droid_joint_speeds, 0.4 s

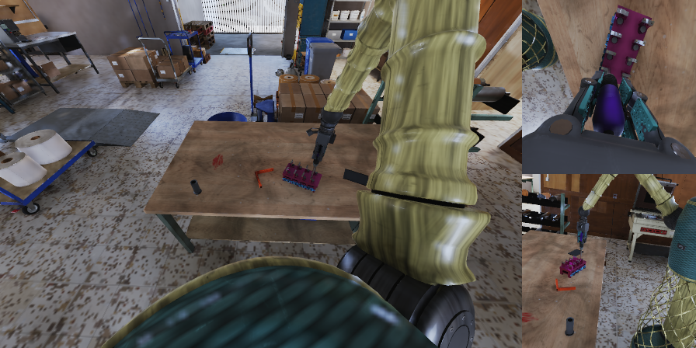R joints 142 26 -27 105 -3 -30 111, 600 -616 1028, 0 1 -100, 57 -82 -1, 29. Torso joints 770. Base. Head -27 47. Camera 121 -37 1619, 61 -31 -73, -45 -89 0

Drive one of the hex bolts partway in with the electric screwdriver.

[0.04, -0.01, -0.02, 0.02, 0.00, -0.01, -0.01, 0.87, 0.000, 0.000, 0.000, 0.000, 0.00, 0.00]
